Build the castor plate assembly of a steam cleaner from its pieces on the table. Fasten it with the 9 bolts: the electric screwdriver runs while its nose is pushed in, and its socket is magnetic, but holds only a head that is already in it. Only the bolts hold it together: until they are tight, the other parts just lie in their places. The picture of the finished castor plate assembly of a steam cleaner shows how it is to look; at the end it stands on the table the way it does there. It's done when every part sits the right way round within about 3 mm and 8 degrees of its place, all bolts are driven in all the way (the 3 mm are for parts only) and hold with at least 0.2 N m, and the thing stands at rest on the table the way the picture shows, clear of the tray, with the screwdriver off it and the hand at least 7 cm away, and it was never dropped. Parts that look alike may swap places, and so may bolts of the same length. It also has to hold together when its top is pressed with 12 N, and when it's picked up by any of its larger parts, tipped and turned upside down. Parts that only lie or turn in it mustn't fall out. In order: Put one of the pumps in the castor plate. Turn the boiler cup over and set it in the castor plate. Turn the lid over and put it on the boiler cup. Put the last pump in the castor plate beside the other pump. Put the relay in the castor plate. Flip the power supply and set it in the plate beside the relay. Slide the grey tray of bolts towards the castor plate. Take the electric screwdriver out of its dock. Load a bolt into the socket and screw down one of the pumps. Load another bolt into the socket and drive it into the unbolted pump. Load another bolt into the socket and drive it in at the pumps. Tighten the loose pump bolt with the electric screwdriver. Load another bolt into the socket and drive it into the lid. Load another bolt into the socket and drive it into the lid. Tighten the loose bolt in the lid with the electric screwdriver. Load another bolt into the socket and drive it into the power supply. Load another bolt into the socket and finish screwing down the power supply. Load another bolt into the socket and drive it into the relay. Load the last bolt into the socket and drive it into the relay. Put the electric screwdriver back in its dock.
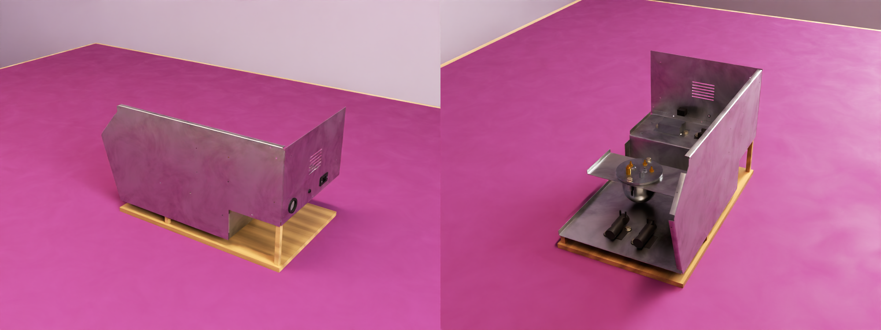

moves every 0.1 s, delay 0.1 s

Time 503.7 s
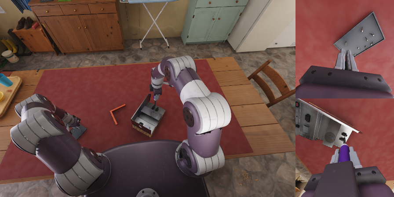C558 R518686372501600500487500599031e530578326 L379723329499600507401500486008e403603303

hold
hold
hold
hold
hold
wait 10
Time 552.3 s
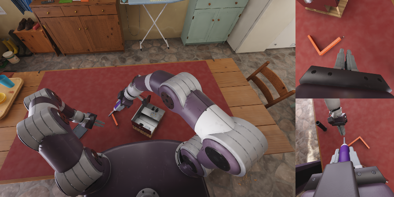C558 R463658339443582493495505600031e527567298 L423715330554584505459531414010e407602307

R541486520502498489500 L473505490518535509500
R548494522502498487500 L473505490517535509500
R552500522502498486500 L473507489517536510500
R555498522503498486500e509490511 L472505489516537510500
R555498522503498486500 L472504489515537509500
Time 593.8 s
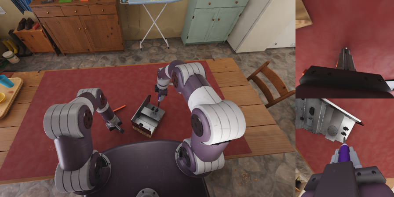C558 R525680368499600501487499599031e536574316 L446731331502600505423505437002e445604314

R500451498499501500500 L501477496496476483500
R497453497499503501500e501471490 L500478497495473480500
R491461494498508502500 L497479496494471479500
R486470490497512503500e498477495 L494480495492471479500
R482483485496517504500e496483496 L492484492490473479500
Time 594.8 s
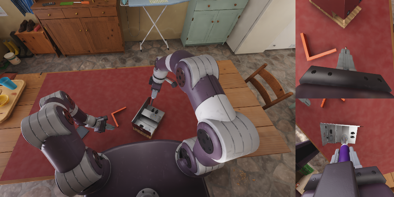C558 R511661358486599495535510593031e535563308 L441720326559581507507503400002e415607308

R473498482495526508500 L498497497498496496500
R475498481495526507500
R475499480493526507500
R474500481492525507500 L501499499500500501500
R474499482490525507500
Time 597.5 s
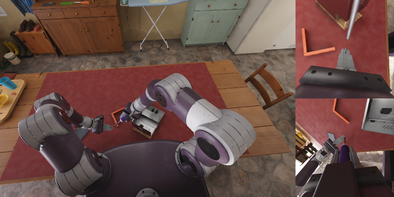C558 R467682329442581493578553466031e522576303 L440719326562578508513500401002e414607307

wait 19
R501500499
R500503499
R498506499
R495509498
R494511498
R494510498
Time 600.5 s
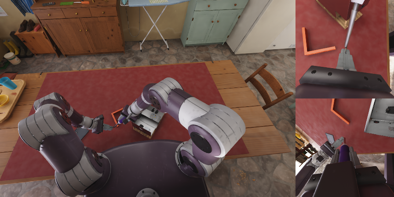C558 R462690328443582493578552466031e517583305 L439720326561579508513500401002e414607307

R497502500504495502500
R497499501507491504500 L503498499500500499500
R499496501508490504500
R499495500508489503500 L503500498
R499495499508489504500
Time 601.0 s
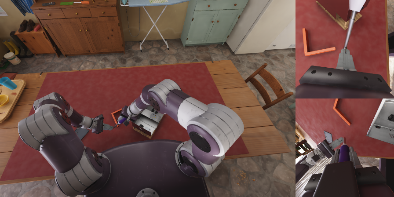C558 R462691329444582493582555484031e517584305 L440719326562578508513500401002e413607307

R499495498507489504500
R499496497507489504500
R500497496507488504500e500501502
R501498497507488504500
R501498498506488504500
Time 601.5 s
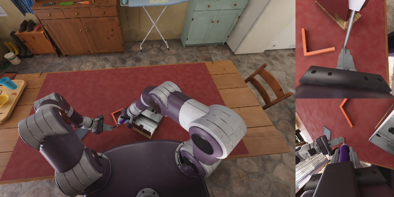C558 R462692328443582495582557508031e518586304 L440720325563578508513500401002e413608307

R501499498506488504500
R500497499507488503500e500501505
R500497500507488503500
R499496501507488503500
R499496500507488503500
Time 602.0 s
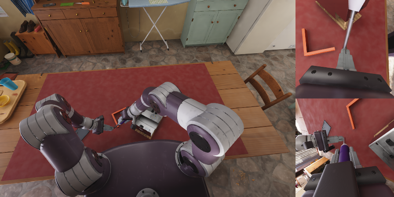C558 R462694329443582494577555532031e518587304 L440721325562578508513500401002e413609307

R499495499508487504500
R500496498511483504500e502501500
R501496498513479505500
R500497498514478505500e501501503
R500497498515477505500
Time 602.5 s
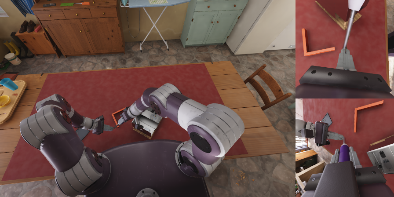C558 R462694329444582494561547564031e518588304 L440722325563578508513500401002e413610308

R499496499515477504500e500500503
R499497499514477504500
R499497499514477505500e501502502
R500497498515477505500
R500496499515477505500e501501502 L502500500
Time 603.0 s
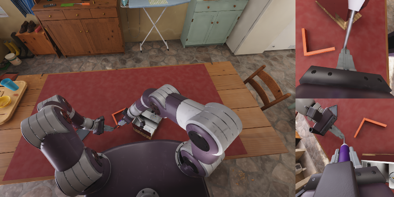C558 R462696329444583494528525593031e518590303 L440724325563578508513500401002e413611308

R499496499514477505500
R499496499514477505500e501502502
R500497499513480505500
R500496498506489504500e500500503
R499496498500498503500
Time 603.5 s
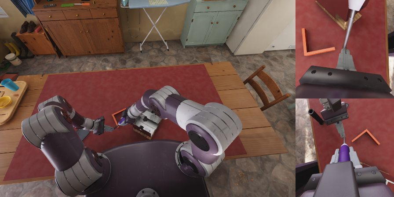C558 R462697329444583494495504600031e518591304 L440725325563578508513500401002e413613308

hold
hold
hold
R500497498
hold
hold
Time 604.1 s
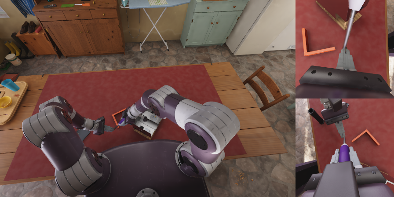C558 R462698329444583495497504600031e518591304 L440726325562578508513500401002e413614308

hold
hold
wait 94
R501497498
R502498498
R504497499e500498506
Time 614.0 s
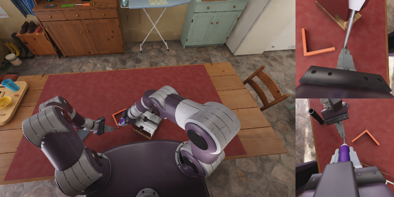C558 R462698329443582495496504600031e518592304 L440726325563578508513500401002e413614308

R506495500
R506492500498501501500
R506492499497503500500
R505491499493509500500e500490505
R505493499489515500500
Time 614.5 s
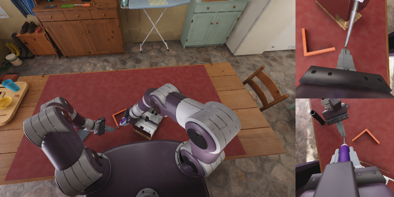C558 R464697329442581493502510600031e518590306 L440728325563578508513500401002e413616308

R504495499485521498500
R503496499483524498500
R502494499482525498500
R503494498481526498500
R503494499481526498500
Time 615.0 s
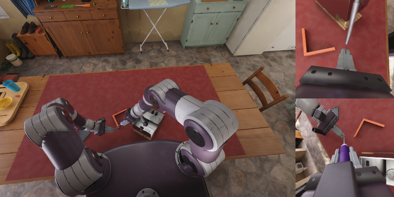C558 R466696329442581493543537582031e517587308 L440729325562578508513500401002e413617308

R502495500481526498500
R502495500481525498500
R502495499481525498500
R502495499482526498500
R503495499482526498500
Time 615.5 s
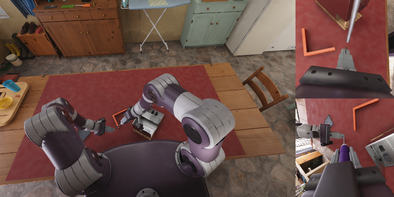C558 R466694329442581492574556538031e516584311 L440729325562578508513500401002e413617308

R503495499482526498500
R502495499481525498500
R502495499481525498500
R503495500483524498500
R503496500486520499500
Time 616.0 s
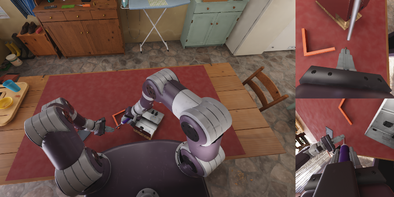C558 R467692329442581492581556482031e515581313 L440729325562578508513500401002e413617308

R502497499490514499500
R501497499495507500500
R501498498
hold
R501499499500500500500
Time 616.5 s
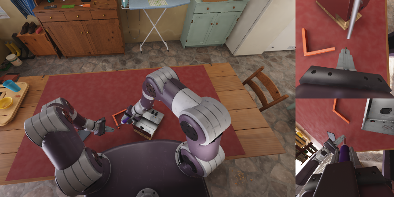C558 R467692329441581492578553466031e515580314 L440729325562578508513500401002e413617308

hold
hold
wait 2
Re495497508
Re491495513
Re490495515
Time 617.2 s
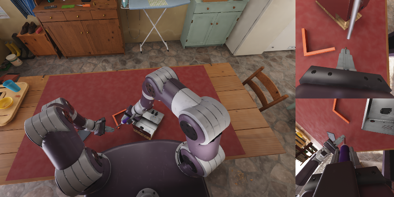C558 R467694329442581492578553466031e513581317 L440731326563578508513500401002e413619308

Re491497513
Re492496512
Re492497512
Re492497511
Re493498510
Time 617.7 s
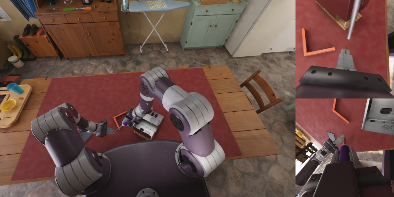C558 R467703329442581492578553466031e509588323 L440740325563578508513500401002e414628307

hold
hold
hold
hold
hold
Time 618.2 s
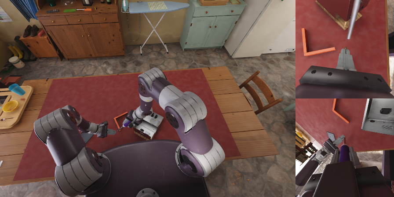C558 R467706329442581492578553466031e508591324 L440743325562578508513500401002e414631307

hold
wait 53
R502498499 L501498499
hold
R501498499
R501498499e502500496
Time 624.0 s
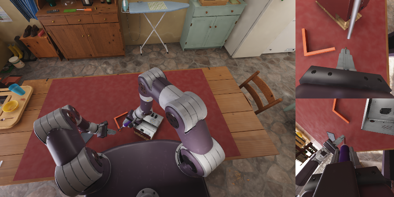C558 R467706329442581492578553466031e508591324 L440743325562578508513500401002e414631307

hold
Re503501495
hold
Re504502494
L501498500
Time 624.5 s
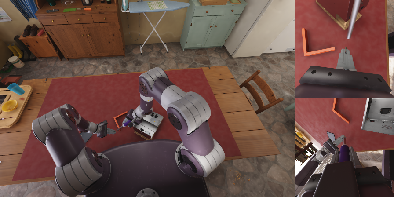C558 R467703329442581492578553466031e509588322 L440740325562578508513500401002e413628307

Re505502492
hold
Re506503491
hold
Re506504491
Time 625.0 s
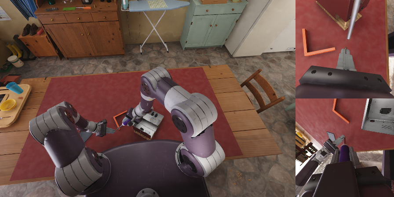C558 R467698329442581493578553466031e512584318 L440735326562578508513500401002e413622308

L501499499e502502497
Re505504493
hold
Re504504494
L501499500
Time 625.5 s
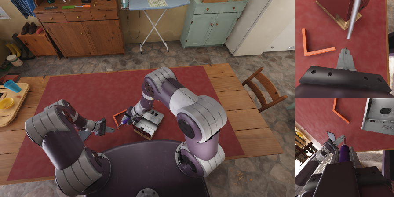C558 R467693329442581492578553466031e514581315 L440731325562578508513500401002e414619307

R501500499 L501500499
hold
hold
hold
hold
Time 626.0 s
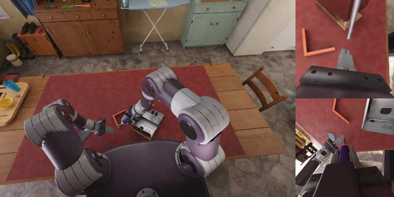C558 R467693329442581492578553466031e514581315 L440730325562578508513500401002e414618307

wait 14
R501499501 L500500501
R499499503500499501500 L499500503500499500500
R497500507500498502500 L496499506500498499500
R496501511500497502500 L494499507501497499500
R494501514500496502500 L491499509501496499500
R493500515500496503500 L491499510501495498500
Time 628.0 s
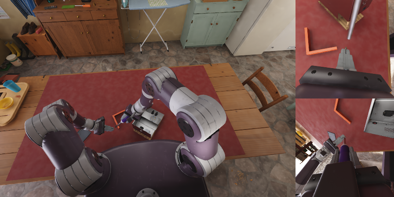C558 R465693333440580490578554468031e514583318 L438730328563577510516500401002e412619307

R493501515500496503500 L491499511500495498500
R493501515500496503500 L490499512501496499500
R493502515500496503500 L490500511501496499500
R493502515500496503500 L490500511501495498500
R493501515500496503500 L491500510500495498500
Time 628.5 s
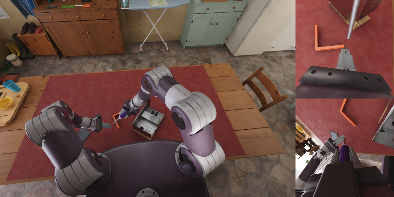C558 R461695341438577485577558474031e513589324 L432730334564575516524500403002e409622306

R493500514500496503500 L491499509500496499500
R495500511500497502500 L493499507501497499500
R497499507 L496499504
R499498504500500501500 L498499502501499500500
hold
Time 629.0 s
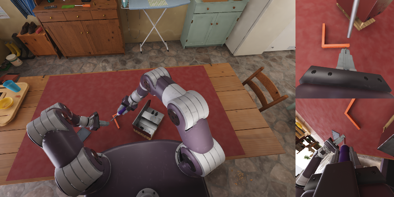C558 R457695347436575481577560478031e513593327 L428730338565573520529500404002e408624306

L501499499
hold
R501499499
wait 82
R499500499
R497503499
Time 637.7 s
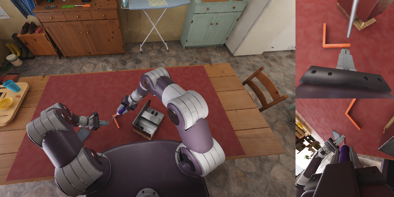C558 R457696347436574481577560478031e512594328 L428730339565573520529500404002e408624306

R495506497
R494508496
R494508496
R495506496
R496504497
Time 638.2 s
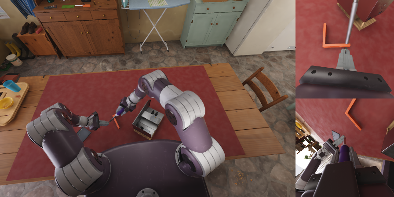C558 R454700346436574481577560478031e510598327 L428730339565573520529500404002e408624306

R497502498
R498501498
R499500499501499501500
R500500499503496502500
R500500499506492502500
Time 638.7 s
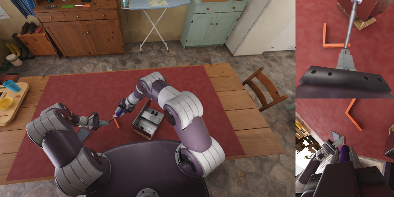C558 R452701346436574481577561479031e509599327 L428730339565573520529500404002e408624306

R500499499508491503500
R499498499509490503500
R499498498509490503500
R500498497509490503500
R501499497509490504500
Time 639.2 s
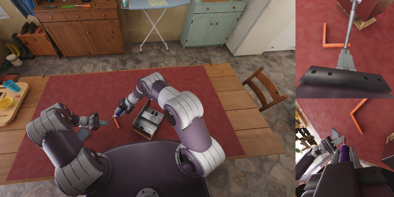C558 R452701346436575481576565501031e509599326 L428730339565573520529500404002e408624306

R501499497509490503500
R501500498508490503500
R501501498508490503500
R502502499509490503500
R501501500509489503500
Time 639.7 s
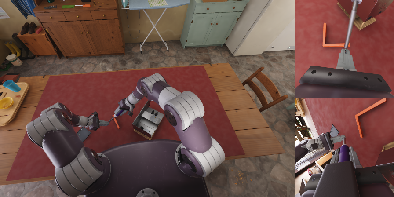C558 R452701346436574481570567525031e510600326 L428731339565574520529500404002e408624306

R500500500509489503500 L502497499500500499500
R499500500509490503500
R499499499509491503500
R500499498509490503500
R500499498512486504500
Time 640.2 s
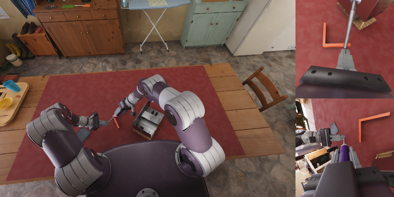C558 R452701346436574481560564547031e510601325 L428730339565573520530500404002e408624306

R501500498515482505500
R501500498517480506500
R500500498518480506500 L502498500
R500499498518480506500
R501499498517480506500
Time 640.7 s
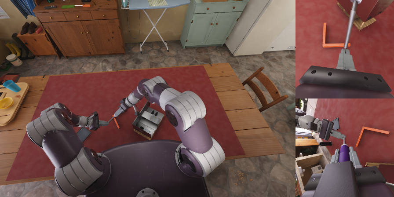C558 R452701346436574481534550579031e511602323 L428730339565573520530500404001e408624306

R501499498517480506500
R500500499518480506500
R500500499518480506500
R501500499518480506500
R501500499517480505500
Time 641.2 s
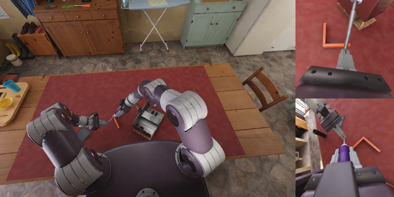C558 R452701346435574481498524597031e513604322 L428730339565573520530500404002e408624306

R501499499517481505500
R500499499510489503500
hold
R501499499499501500500
hold
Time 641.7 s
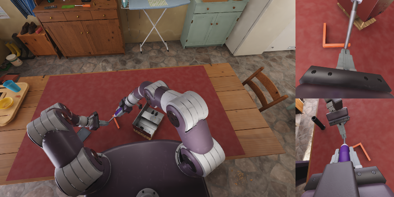C558 R452701347436574480477506597031e513605321 L428730339565573520530500404002e408624306

hold
hold
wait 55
R500499498499502500500
R500499498497504499500
R501499497496504499500
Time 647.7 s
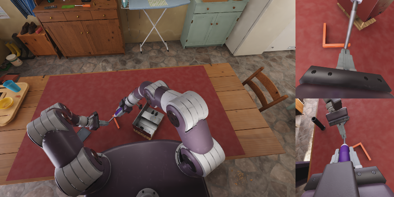C558 R452701346436574481480508598031e513604321 L428730339565573520529500404002e408624306

R501500497496504499500
R501500497499501500500
R501500498503497501500
R501499498507492503500
R501499498509489503500
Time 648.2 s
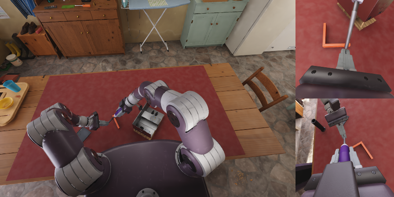C558 R452701346436574481481508598031e513605321 L428730339565573520529500404002e408624306

R500500498511487503500
R500500498511487504500
R501500498510488504500
R501499498509490503500
R501500498
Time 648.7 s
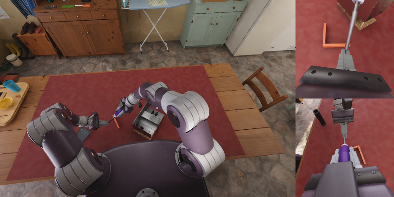C558 R452701346436574480460489591031e514606320 L428730339565573520530500404001e408624306

R501500499500500500500
hold
R501500499499501500500
hold
hold
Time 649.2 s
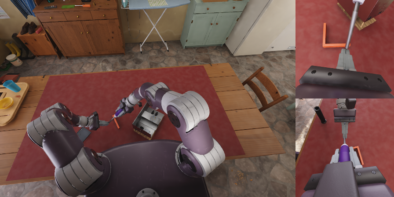C558 R452701346436574481459488590031e514606320 L428730339565573520530500404002e408624306

hold
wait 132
R501498499
R501497499
R503495500
R506493501
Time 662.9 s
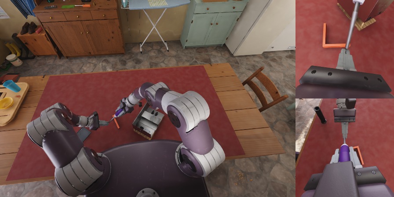C558 R453701346436574481459488590031e514605320 L428730339565573520529500404002e408624306

R509491503
R510489503
R510489503
R508491503
hold
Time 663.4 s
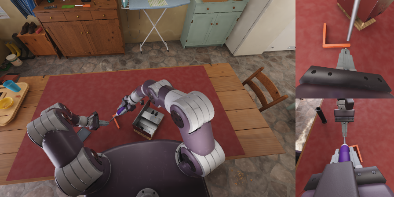C558 R457697348436574481459488590031e517602320 L428730339565573520529500404002e408624306

R502497500
hold
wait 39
R502498499499501500500
R502498499496505499500
R502498499492510498500
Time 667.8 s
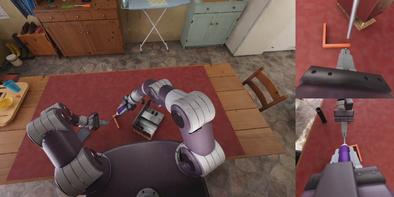C558 R457696348436574480460489591031e517601320 L428730339565573520529500404002e408624306

R501498499486516496500
R500498499482520495500
R500498499480522494500
R501498499480523494500
R501498499480523494500
